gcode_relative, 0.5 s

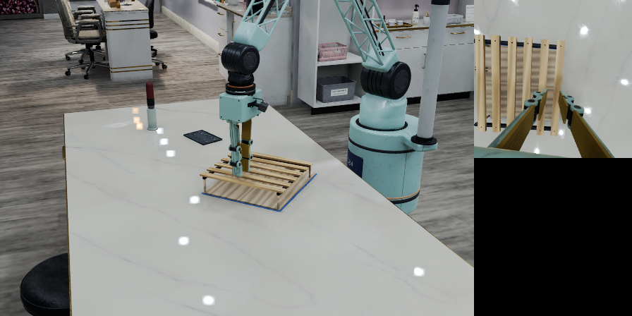R 680 276 112, 1 0 -100, 75 66 1, 33. Base. Camera 1128 1801 786, -25 -89 -38, -96 28 -1

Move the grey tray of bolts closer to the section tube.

G91 G1 X-2.6 Y-14.7 Z6.3 A0.1 B0.0 C-3.5 S103.8
